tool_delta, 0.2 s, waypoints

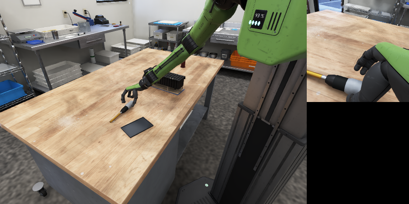R -155 565 875, -28 90 -33, -86 -9 49, 51, tips 15 14 124, 24 80 125, 6 80 126, -10 40 66. Base. Camera 606, 0 54 84, 100 0 0

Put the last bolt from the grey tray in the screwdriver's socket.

R509501481502500501501t500500500i500500500m500500500r500500500
